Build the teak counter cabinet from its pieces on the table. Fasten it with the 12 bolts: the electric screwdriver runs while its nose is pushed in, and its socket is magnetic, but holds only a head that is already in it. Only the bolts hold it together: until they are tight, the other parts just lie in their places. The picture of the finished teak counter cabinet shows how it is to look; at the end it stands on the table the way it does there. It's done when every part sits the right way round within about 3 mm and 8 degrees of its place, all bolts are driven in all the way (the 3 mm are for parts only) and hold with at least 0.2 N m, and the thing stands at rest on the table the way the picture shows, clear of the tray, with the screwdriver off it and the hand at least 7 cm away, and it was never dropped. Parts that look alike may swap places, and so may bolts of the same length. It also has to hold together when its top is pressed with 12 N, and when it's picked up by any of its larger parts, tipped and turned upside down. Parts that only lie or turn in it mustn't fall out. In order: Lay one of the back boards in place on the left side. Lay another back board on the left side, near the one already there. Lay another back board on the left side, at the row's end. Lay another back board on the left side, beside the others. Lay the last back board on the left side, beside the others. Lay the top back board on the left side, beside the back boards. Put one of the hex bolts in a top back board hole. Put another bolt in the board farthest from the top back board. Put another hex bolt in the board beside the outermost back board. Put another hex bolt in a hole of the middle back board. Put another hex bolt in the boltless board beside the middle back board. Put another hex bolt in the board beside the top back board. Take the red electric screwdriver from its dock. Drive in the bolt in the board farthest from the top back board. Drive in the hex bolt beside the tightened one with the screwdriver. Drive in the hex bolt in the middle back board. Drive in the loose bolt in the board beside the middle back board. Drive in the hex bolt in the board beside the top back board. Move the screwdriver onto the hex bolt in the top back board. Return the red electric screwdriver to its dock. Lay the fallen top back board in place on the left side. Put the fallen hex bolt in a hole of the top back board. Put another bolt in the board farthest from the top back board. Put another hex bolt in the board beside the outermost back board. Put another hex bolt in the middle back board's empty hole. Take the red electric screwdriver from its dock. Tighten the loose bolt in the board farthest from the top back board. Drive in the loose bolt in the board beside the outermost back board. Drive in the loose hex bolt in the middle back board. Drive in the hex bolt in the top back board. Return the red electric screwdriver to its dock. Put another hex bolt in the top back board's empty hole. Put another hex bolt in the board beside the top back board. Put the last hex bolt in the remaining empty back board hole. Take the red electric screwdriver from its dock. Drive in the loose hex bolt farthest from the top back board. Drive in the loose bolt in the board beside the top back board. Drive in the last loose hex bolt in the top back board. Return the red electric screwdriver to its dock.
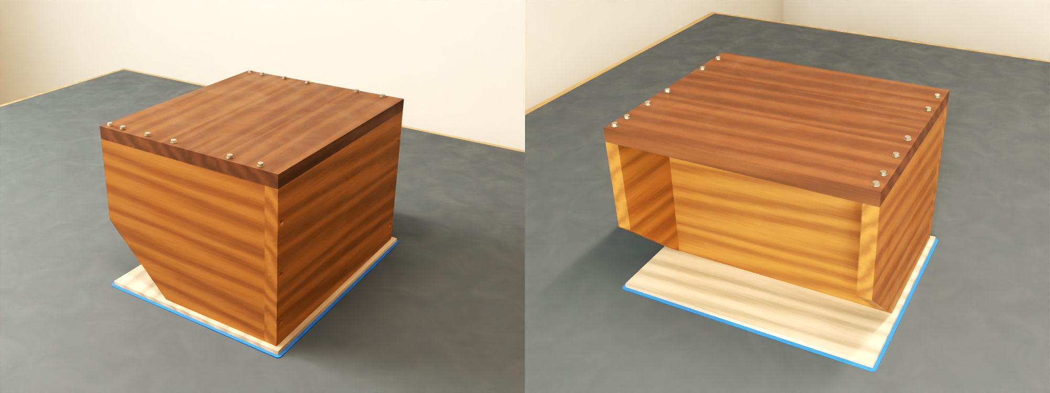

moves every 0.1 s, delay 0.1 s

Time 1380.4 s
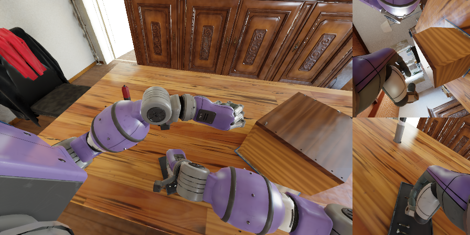C548 R493632304479598502487495599000t518536605i519550607m506543569r490541561e577581249 L541571321571523566432500573008t517470606i518436607m506457575r490460566e427589292 E529547

hold
hold
hold
Rr500500501
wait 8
R500503500
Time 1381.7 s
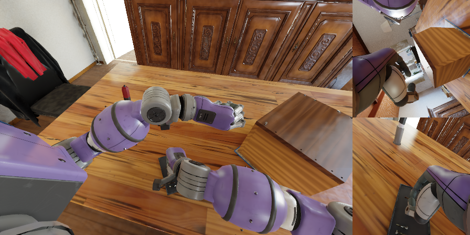C548 R493630304479598502487495599000t518536605i519550607m506543570r490541563e577580250 L541571321571523566432500573008t517470606i518436607m506457575r490460566e427589292 E529547

R500506500
R500510499
R500514500
R500515500e498503498
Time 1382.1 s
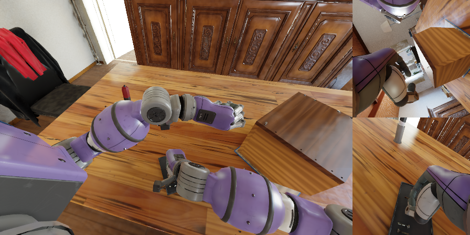C548 R493633304479598502487495599000t518536605i519550607m506543570r490541563e577581249 L541571321571523566432500573008t517470606i518436607m506457575r490460566e427589292 E529547

R499513499
R500510500
R500508500
R500505500
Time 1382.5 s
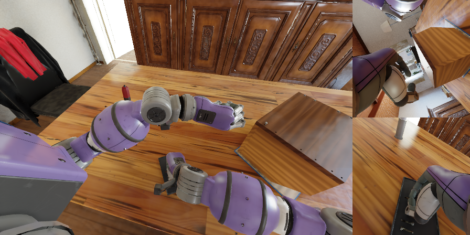C548 R493639304479598502487495599000t518536605i519550607m506543570r490541563e576583248 L541571321571523566432500573008t517470606i518436607m506457575r490460566e427589292 E529547

R500504500
Ri500499500
hold
Ri500498499
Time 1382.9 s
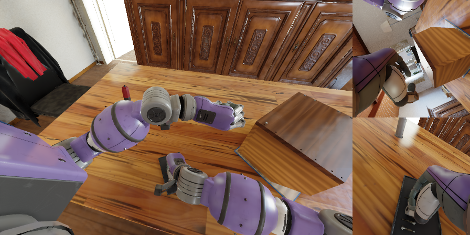C548 R493640304479598502487495599000t518536605i519550607m506543570r490541563e575584247 L541571321571523566432500573008t517470606i518436607m506457575r490460566e427589292 E529547

Rt500501500
hold
hold
hold
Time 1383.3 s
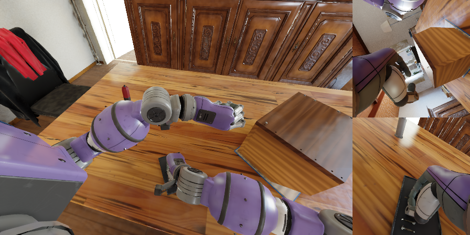C548 R493640304479598502487495599000t518536606i519549608m506543570r490541563e575584247 L541571321571523566432500573008t517470606i518436607m506457575r490460566e427589292 E529547

Rt500501500i500499500
Rt500499500i500501500
Rt500498500i500502500
Rt500497500i500502500
Rt500495501i499509501m500500502r500500501
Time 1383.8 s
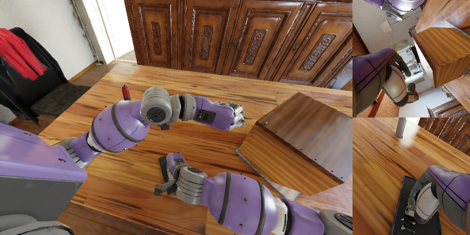C548 R493640304479598502487495599000t518536606i519550608m506543570r490541563e575584247 L541571321571523566432500573008t517470606i518436607m506457575r490460566e427589292 E529547

Rt500497500i499508500r500499502
Rt500500501m500500502r500499503
Rt500503500m500500502
Rm500500502
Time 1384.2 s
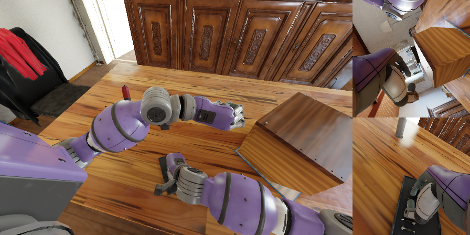C548 R493640304479598502487495599004t518532606i519559608m506543572r490540565e575584247 L541571321571523566432500573008t517470606i518436607m506457575r490460566e427589292 E529547

hold
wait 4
R500499500
R500497500
R500494500
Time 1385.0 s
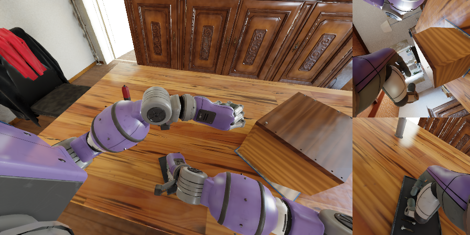C548 R493640304479598502487495599001t518535606i518559608m506543574r490540566e575584247 L541571321571523566432500573008t517470606i518436607m506457575r490460566e427589292 E529547

R500493500
R501493500
R501495501
hold
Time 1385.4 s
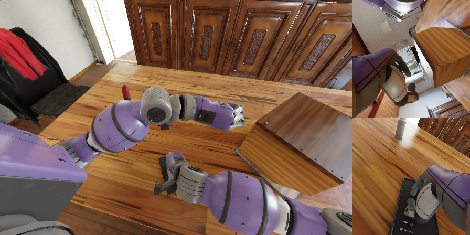C548 R493637304479598502487495599001t518535606i518559608m506543574r490540566e576583248 L541571321571523566432500573008t517470606i518436607m506457575r490460566e427589292 E529547

R499499500
hold
hold
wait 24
R501497497500500502500
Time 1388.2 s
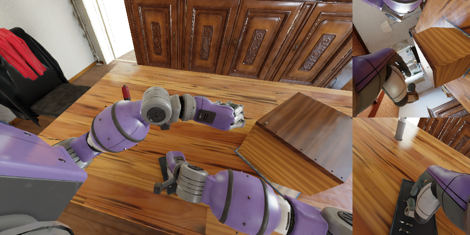C548 R493637304479598502487495599001t518535606i518559608m506543574r490540566e576582248 L541571321571523566432500573008t517470606i518436607m506457575r490460566e427589292 E529547

R501493493500499504500
R503489490501499505500
R506485489502499506500e517496490
R510492496501500502500
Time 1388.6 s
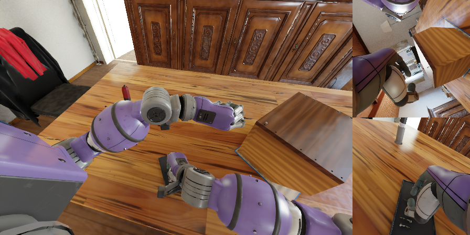C548 R494633300473596503487493599001t518535606i518559608m506543574r490540566e579582246 L541571321571523566432500573008t517470606i518436607m506457575r490460566e427589292 E529547

R512503507499500497500
R510508512498501495500
R506508512498501495500
R503505508
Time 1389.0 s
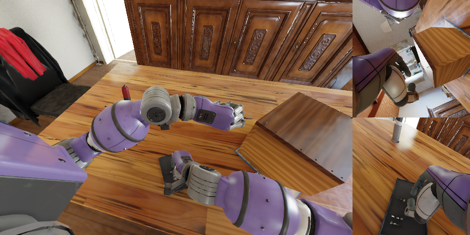C548 R499634303477597502487495599001t518535606i518559608m506543574r490540566e582580245 L541571321571523566432500573008t517470606i518436607m506457575r490460566e427589292 E529547

R501502502500500499500
hold
hold
hold
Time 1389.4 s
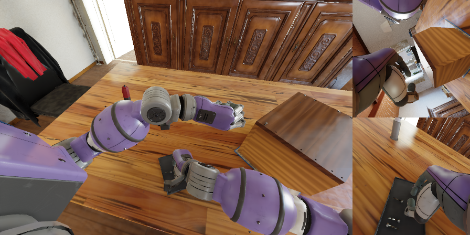C548 R499635304478598502487496599001t518535606i518559608m506543574r490540566e581580247 L541571321571523566432500573008t517470606i518436607m506457575r490460566e427589292 E529547

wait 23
R499501500
R495503499498500500500
R491506497497500499500
R489508496496500499500
R489508497496500500500
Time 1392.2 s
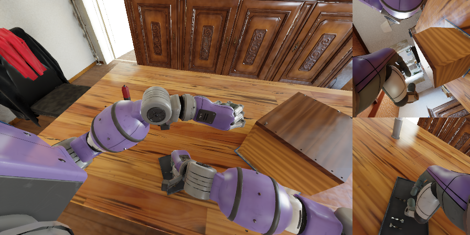C548 R497636304479598499487498599001t518535606i518559608m506543574r490540566e579580248 L541571321571523566432500573008t517470606i518436607m506457575r490460566e427589292 E529547

R492507498497500500500
R495506498
R498506499e497500502
R499505500
